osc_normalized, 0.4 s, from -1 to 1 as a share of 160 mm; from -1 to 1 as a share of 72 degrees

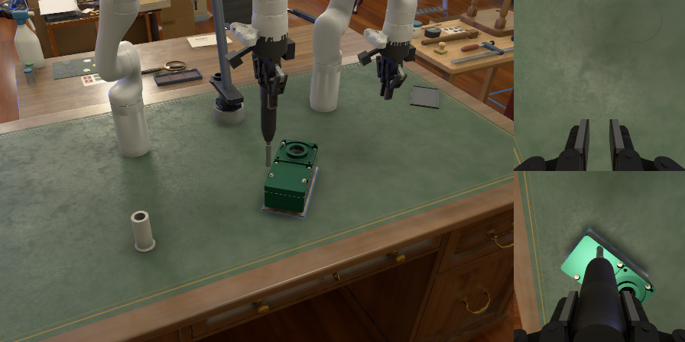R 447 -67 317, 0 0 -100, -100 0 0, 36. L 385 318 221, 0 0 -100, -99 16 0, 17. Camera 1319 -482 829, -73 32 -60, 40 91 0

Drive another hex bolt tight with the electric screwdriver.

[-0.003, 0.021, -0.025, 0.000, 0.000, 0.000, 0.40, 0.000, 0.001, 0.000, 0.000, 0.000, 0.000, 0.59]
